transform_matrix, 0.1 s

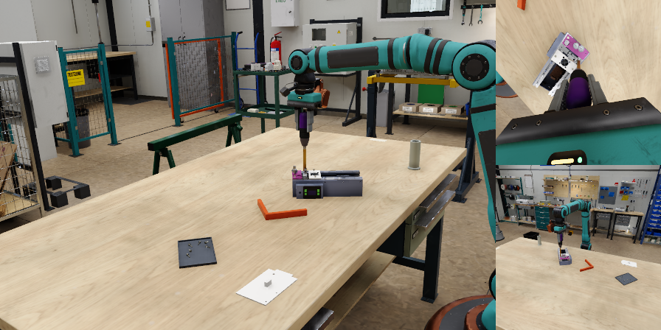R 749 -174 984, 1 2 -100, 97 -26 0, 35. Base. Camera 182 1325 1361, 45 -84 -30, -89 -45 -5
matrix: 0.261 0.965 0.008 0.749 0.965 -0.261 0.018 -0.174 0.019 0.003 -1.000 0.984; gripper: 0.035
base: 0.000 0.000 0.000

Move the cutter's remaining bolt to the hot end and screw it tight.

matrix: 0.260 0.966 0.006 0.749 0.966 -0.260 0.016 -0.174 0.017 0.001 -1.000 0.984; gripper: 0.000
